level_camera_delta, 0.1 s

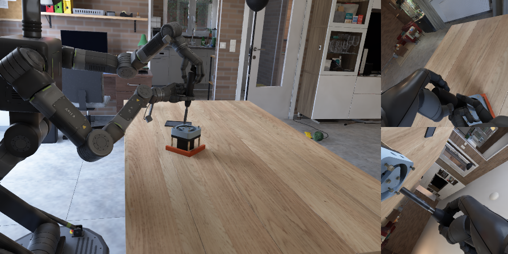R 21 291 1314, 100 3 -6, 6 -3 100, 5, tips 15 38 122, 24 59 125, 6 58 124, -10 43 56, -22 42 51. L 15 219 1314, -1 100 3, -95 -2 30, 26, tips 15 -23 124, 23 -63 125, 6 -66 125, -10 -43 56, -22 -42 51. Base. Camera 536, 2 31 95, 100 -5 0

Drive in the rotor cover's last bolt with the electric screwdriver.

R503497501500500499495t500516494i499491497m500495498r500500500l500500500 L506498499500500499485t503477494i498510496m500511495r500500500l500500500 B500500500
